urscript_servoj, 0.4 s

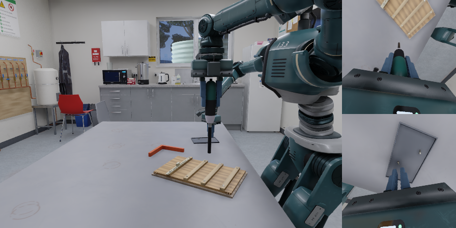R joints 75 76 -113 116 -113 58 8, 323 -349 39, 1 0 -100, 65 -76 0, 9. L joints 130 57 -122 118 -71 83 -31, 387 251 313, 0 1 -100, -100 -9 0, 30. Torso joints 428. Base. Camera 451 899 404, 8 -98 -19, -100 -8 -1
servoj([1.3017, 1.3225, -1.9713, 2.0308, -1.9715, 1.0209, 0.1346]) # right
rq_move(234) # right
servoj([2.2750, 0.9937, -2.1379, 2.0676, -1.2345, 1.4456, -0.5359]) # left
rq_move(185) # left
set_torso([0.428])
set_base([0.000, 0.000, 0.0000])

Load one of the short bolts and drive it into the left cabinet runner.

servoj([1.2571, 1.2750, -1.9787, 1.9732, -1.9924, 0.9724, 0.1675]) # right
rq_move(233) # right
servoj([2.2764, 0.9937, -2.1369, 2.0675, -1.2331, 1.4472, -0.5358]) # left
rq_move(255) # left
set_base([0.000, 0.000, 0.0004])
